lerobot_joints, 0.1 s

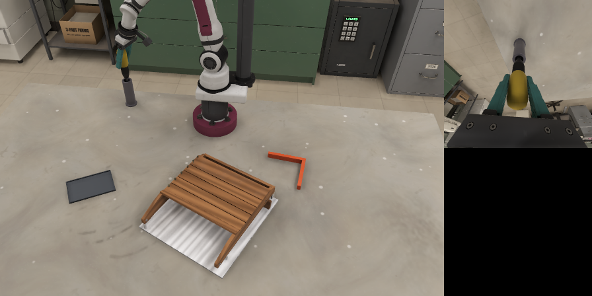R joints 100 6 126 -15 33 6, -80 -364 193, -11 -32 -94, 94 -34 0, 35. Camera 1177 185 997, -72 -10 -69, -13 99 0
{"j1.pos": 100.3, "j2.pos": 6.0, "j3.pos": 125.7, "j4.pos": -15.0, "j5.pos": 33.3, "j6.pos": 6.2, "grip.pos": 44}

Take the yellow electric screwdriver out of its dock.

{"j1.pos": 100.3, "j2.pos": 1.3, "j3.pos": 120.8, "j4.pos": -16.6, "j5.pos": 44.5, "j6.pos": 1.5, "grip.pos": 32}
